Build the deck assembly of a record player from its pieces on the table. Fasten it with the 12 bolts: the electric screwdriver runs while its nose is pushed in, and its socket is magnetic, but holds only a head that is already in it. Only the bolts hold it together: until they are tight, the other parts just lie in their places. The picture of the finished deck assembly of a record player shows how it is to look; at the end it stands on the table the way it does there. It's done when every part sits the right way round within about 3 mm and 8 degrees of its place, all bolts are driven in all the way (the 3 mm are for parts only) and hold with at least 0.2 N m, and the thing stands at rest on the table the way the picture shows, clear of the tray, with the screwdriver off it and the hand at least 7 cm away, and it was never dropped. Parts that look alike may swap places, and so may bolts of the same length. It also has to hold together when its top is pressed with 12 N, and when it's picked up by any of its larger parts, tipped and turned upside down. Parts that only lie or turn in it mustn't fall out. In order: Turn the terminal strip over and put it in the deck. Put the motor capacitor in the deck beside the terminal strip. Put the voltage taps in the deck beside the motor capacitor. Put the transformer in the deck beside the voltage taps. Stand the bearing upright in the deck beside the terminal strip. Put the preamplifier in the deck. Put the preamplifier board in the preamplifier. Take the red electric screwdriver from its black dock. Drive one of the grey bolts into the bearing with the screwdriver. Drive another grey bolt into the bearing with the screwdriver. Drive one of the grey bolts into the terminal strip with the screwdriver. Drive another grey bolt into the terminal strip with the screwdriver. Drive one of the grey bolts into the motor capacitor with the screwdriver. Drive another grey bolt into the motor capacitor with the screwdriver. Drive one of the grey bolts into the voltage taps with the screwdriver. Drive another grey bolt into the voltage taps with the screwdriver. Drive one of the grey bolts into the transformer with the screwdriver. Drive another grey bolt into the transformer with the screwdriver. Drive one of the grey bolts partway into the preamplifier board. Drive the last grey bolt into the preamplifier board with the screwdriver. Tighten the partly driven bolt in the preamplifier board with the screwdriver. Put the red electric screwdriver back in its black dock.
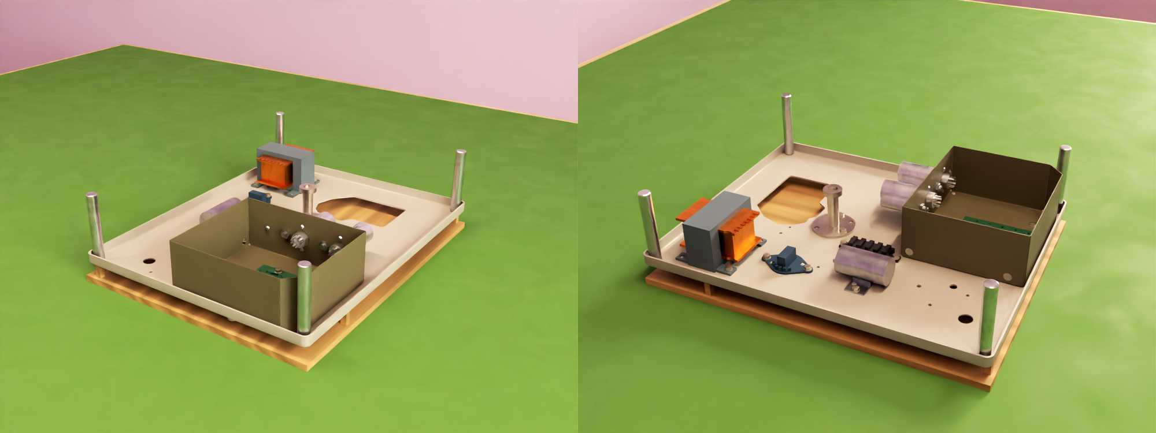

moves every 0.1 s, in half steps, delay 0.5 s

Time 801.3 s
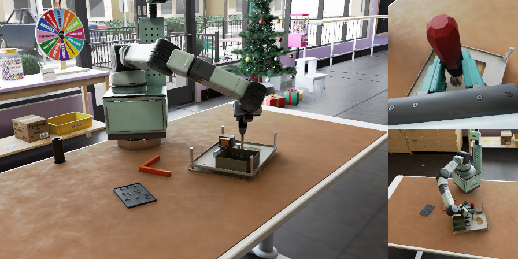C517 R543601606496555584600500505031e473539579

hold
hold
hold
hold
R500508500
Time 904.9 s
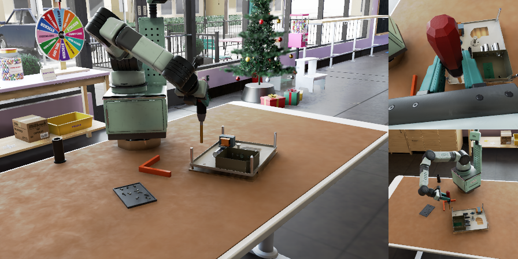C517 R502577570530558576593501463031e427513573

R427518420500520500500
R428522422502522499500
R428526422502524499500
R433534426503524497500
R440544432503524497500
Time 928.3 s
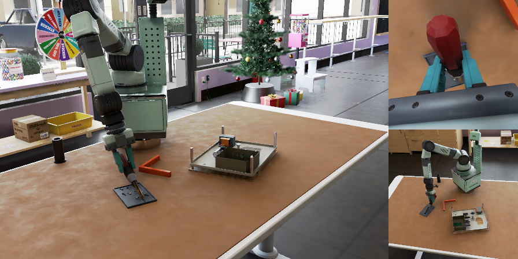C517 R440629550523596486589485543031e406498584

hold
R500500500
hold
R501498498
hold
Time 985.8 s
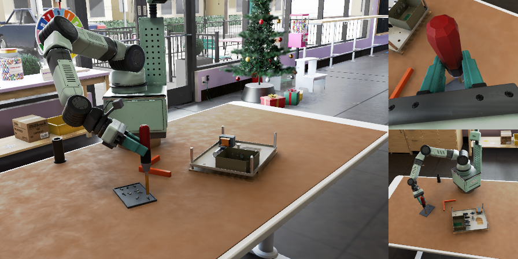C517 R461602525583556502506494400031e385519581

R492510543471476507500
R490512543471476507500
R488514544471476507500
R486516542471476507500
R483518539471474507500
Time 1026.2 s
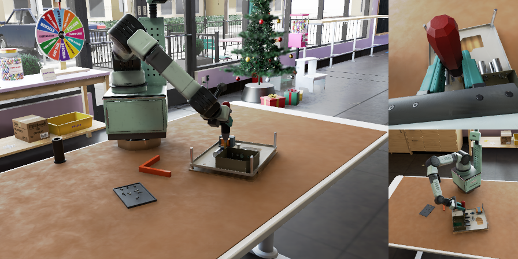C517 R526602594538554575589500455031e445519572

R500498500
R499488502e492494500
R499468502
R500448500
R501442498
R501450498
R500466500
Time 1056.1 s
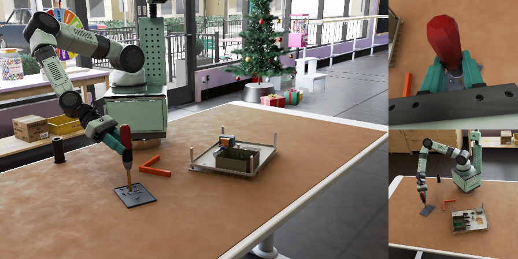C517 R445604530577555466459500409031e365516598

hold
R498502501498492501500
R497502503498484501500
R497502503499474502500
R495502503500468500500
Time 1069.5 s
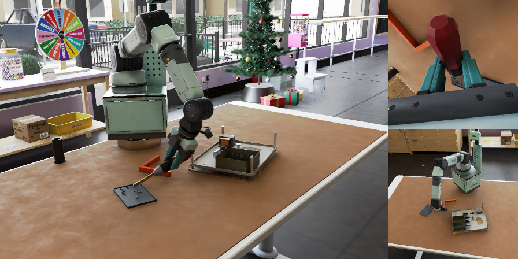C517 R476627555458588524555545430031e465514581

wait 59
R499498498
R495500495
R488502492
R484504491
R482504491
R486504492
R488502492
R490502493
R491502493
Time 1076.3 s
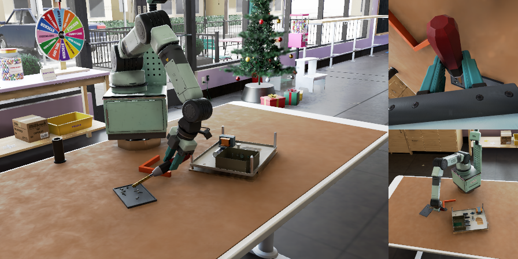C517 R475627554458588524555546430031e465514581

R495502495
R495500496
R495500496
R491500495
R491500495
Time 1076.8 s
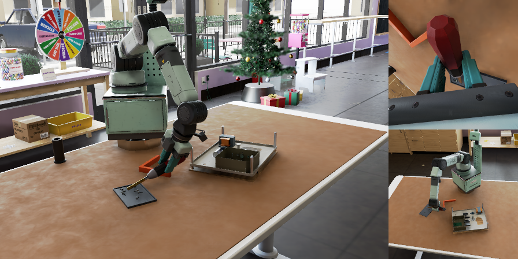C517 R471629552458588524555546430031e463515580

R489498495
R493494496
R493494496
R495496496
hold
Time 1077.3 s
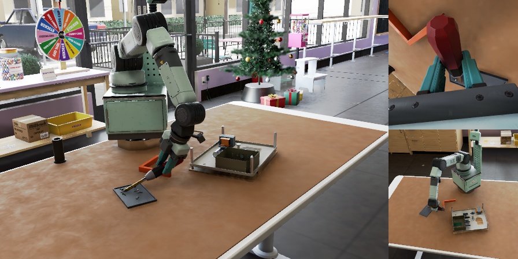C517 R469629551458587524555546430031e462515579

R499500498
R499502498
R499502498
R499502498
hold
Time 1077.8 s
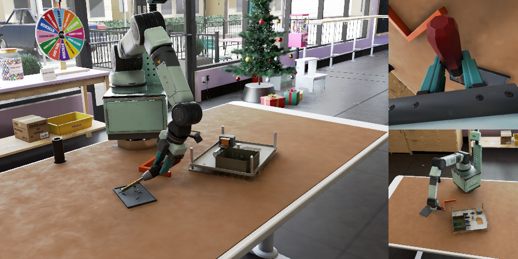C517 R467629550458588524555546430031e461515579

R498500499
hold
R498498499
R498496499
hold
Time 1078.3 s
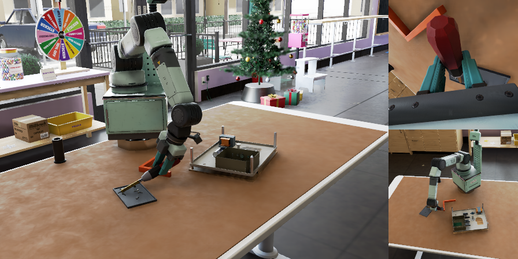C517 R467629550458587524555546430031e461516579

hold
R502496501
R504496501
R511494505
R516492509
R522488512
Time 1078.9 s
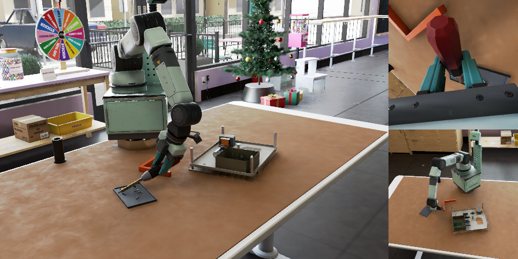C517 R467629550458587524555546430031e461515579

R523488513
R523488513
R518490509
R510494507
hold
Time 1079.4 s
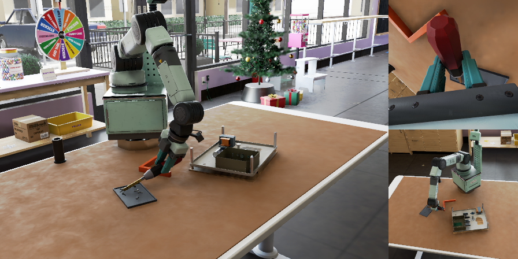C517 R469628551458588524555546430031e462515579

R502498501
hold
hold
hold
hold
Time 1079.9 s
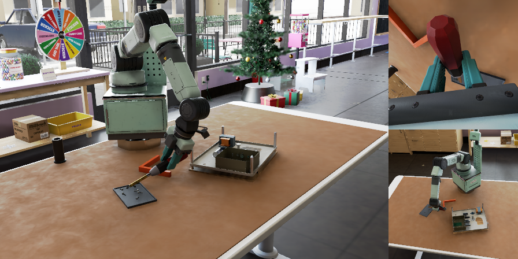C517 R473626554458588524555545430031e464513581

hold
hold
hold
hold
hold
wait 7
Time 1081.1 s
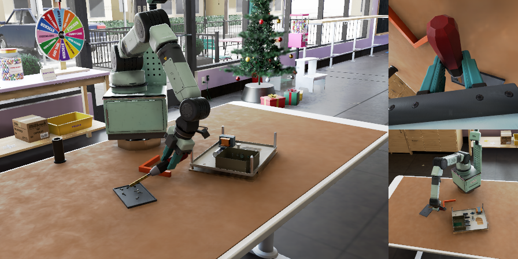C517 R474626554458588524555545430031e464513581

hold
hold
hold
hold
hold
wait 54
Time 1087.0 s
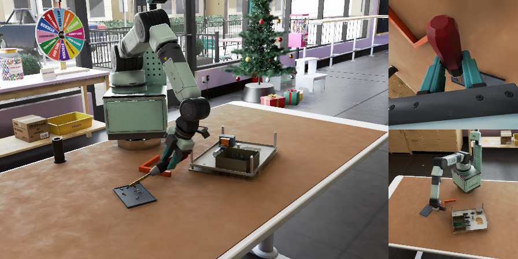C517 R474626554458588524555545430031e464513581

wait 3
R501488502502498499500
R504470509507494496500
R513450522515490492500
R526436540522488487500
R538432556530486483500e473462509
R544432566530484481500
R547436569530484481500
R549440570528484481500
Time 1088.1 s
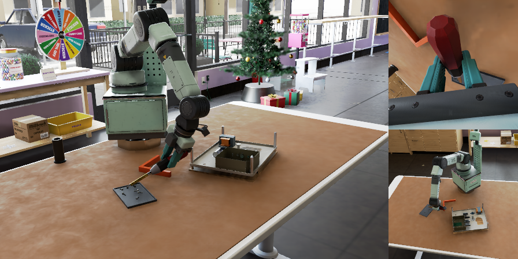C517 R474624554459588525557546432031e463511581

R548446565528486481500
R548448565529486479500
R549452563529486479500
R551454564527486476500e486496498
R549458561527486476500
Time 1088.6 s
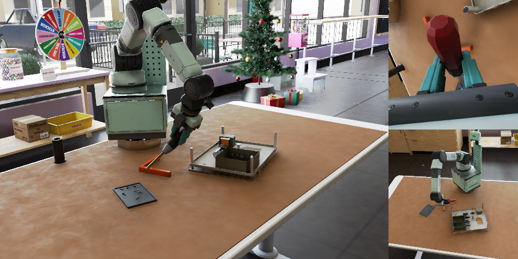C517 R483607569468586540572550452031e458501585

R546464558525486476500
R547468557526486474500
R544472552526488474500
R542478549526490474500
R541486547524490473500
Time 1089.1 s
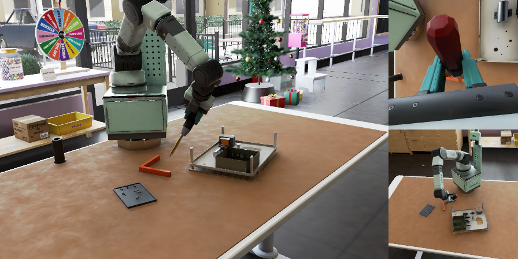C517 R496594586477579557586543474031e455498586

R539498540522490473500
R535510530523490471500
R523524515522492475500
R510536494519492478500
R499542481512496487500
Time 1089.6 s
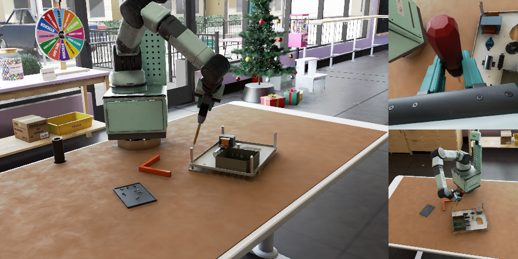C517 R508587600487569571596526493031e454500584

R497540481e497546481
R499528487
R502512494
hold
hold
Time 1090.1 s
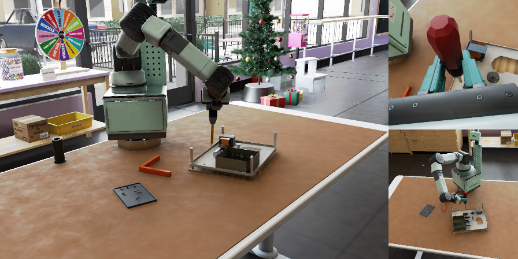C517 R515591606495556582600503504031e454512577

hold
hold
hold
R500498500501500498500
hold
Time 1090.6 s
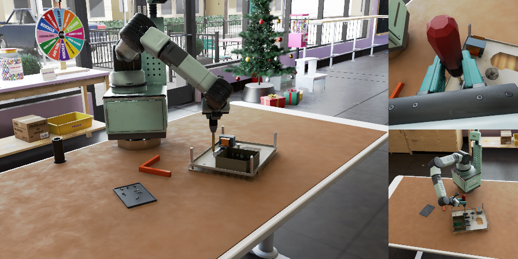C517 R515597603496555584600500505031e454518575

hold
hold
hold
hold
hold
hold
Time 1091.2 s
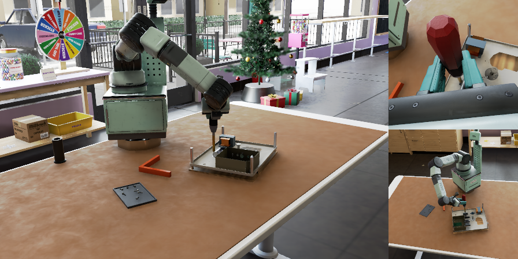C517 R515597603497555583600499505031e454518575

hold
hold
hold
hold
hold
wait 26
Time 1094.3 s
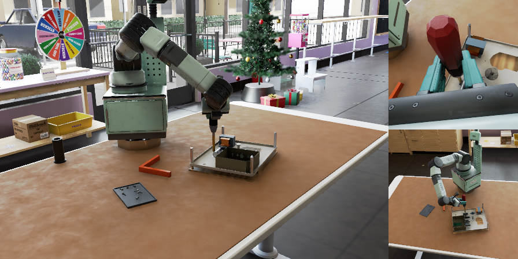C517 R515597603497555583600499505031e453518575

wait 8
R500502500
R498504501
R498506501
R500508500
R501510498
R500510500
hold
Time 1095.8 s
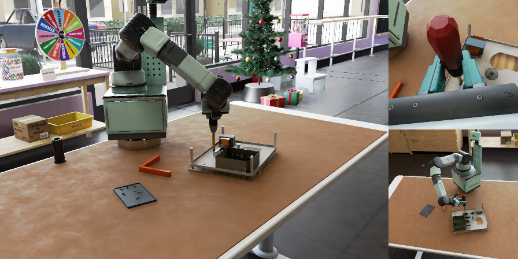C517 R515597603497555583600499505031e454518575

hold
hold
hold
hold
hold
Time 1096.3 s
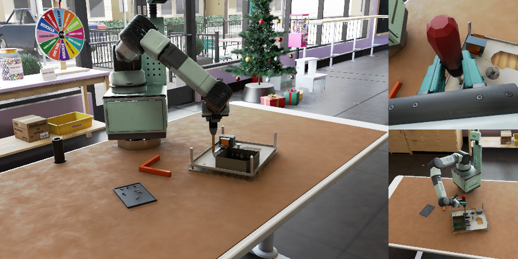C517 R515600603497555584600499504031e454520574

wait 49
R500504500
R500508500
R500510500
R500510500
R500508500
hold
hold
hold
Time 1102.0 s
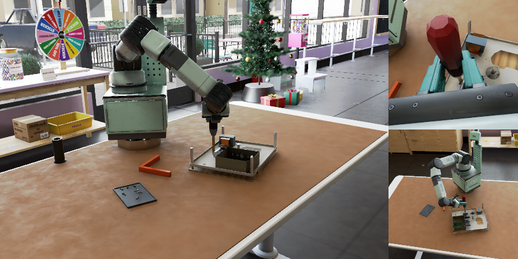C517 R515601603496555583600499505031e454520574

hold
hold
hold
hold
R499508502
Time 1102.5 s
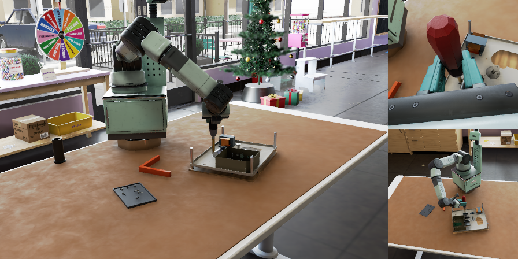C517 R515601603496555584600500505031e454521574

hold
hold
hold
hold
R500506500
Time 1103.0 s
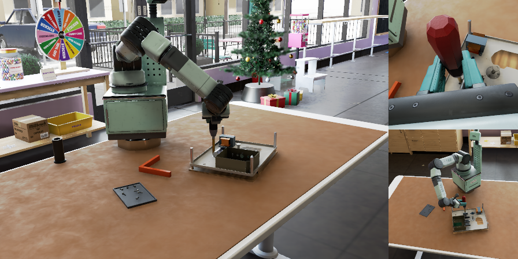C517 R515601603496555584600500505031e454521574

hold
hold
hold
R499506502
hold
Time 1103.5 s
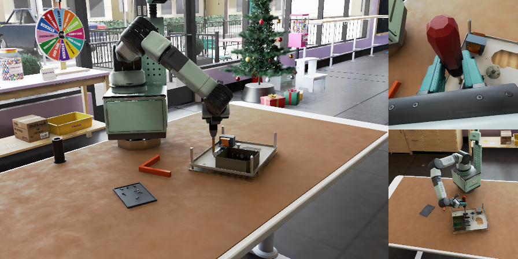C517 R515602603496555584600500505031e455521574

hold
R500506500
hold
R500508500500500500500
hold
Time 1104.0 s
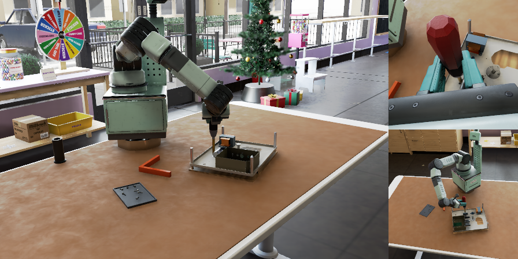C517 R515602603496555584600500505031e455521574

hold
hold
hold
R498506501
hold
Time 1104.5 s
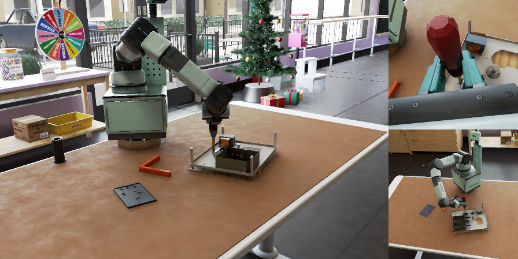C517 R515602603496555584600500505031e455522574

hold
hold
hold
hold
hold
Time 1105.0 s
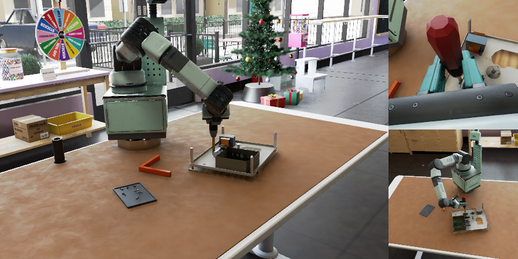C517 R515602603496555584600500505031e455522574

hold
R499506502
hold
hold
R500506500
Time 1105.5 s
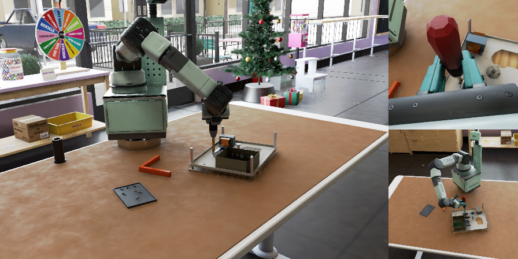C517 R515602603496555584600499505031e455522574

hold
R499508502
hold
hold
hold
